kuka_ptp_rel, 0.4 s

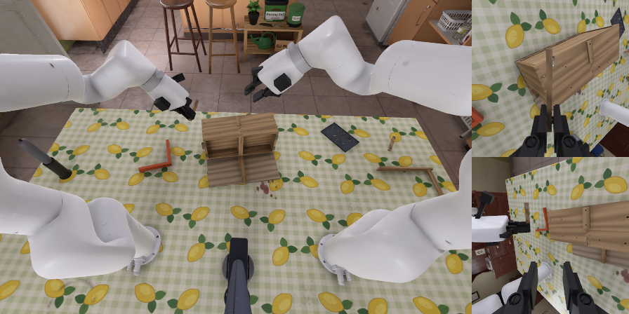R joints 35 -10 -13 121 47 59 -1, 465 -34 336, 1 70 -71, 1 -71 -70, 32. L joints 56 -17 -49 133 24 56 -15, 463 196 236, 0 -54 -84, -17 -83 53, 7. Camera -89 3 796, 55 2 -83, 4 -100 0

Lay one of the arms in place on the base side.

R: PTP_REL {A1 -0.05, A2 0.08, A3 -0.07, A4 -0.19, A5 0.04, A6 0.25, A7 0.33}
L: PTP_REL {A1 4.75, A2 -2.13, A3 5.74, A4 0.70, A5 6.79, A6 -4.51, A7 10.18}
L: GRIP(0.0)
